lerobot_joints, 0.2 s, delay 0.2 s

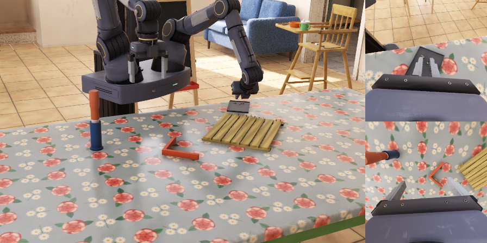R joints 16 14 2 93 -21 69 13, 433 -372 1022, 0 0 -100, 34 94 0, 110. L joints -14 68 -15 78 -29 85 -15, 423 229 812, -57 50 -65, 66 75 0, 16. Torso joints 508. Base. Camera 1514 -1470 1446, -60 72 -36, 76 65 2
{"right_j1.pos": 16.1, "right_j2.pos": 14.5, "right_j3.pos": 2.1, "right_j4.pos": 92.8, "right_j5.pos": -21.2, "right_j6.pos": 68.7, "right_j7.pos": 12.7, "right_grip.pos": 100, "left_j1.pos": -14.4, "left_j2.pos": 68.2, "left_j3.pos": -14.9, "left_j4.pos": 78.1, "left_j5.pos": -28.7, "left_j6.pos": 84.5, "left_j7.pos": -15.0, "left_grip.pos": 15, "t1.pos": 508.2, "forward.pos": 0.0, "left.pos": 0.0, "turn_left.pos": 0.0}

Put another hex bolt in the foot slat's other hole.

{"right_j1.pos": 16.1, "right_j2.pos": 14.5, "right_j3.pos": 2.1, "right_j4.pos": 92.8, "right_j5.pos": -21.2, "right_j6.pos": 68.7, "right_j7.pos": 12.7, "right_grip.pos": 100, "left_j1.pos": -15.1, "left_j2.pos": 73.3, "left_j3.pos": -16.2, "left_j4.pos": 77.0, "left_j5.pos": -33.0, "left_j6.pos": 85.1, "left_j7.pos": -17.1, "left_grip.pos": 15, "t1.pos": 508.3, "forward.pos": 0.1, "left.pos": 0.1, "turn_left.pos": 0.0}
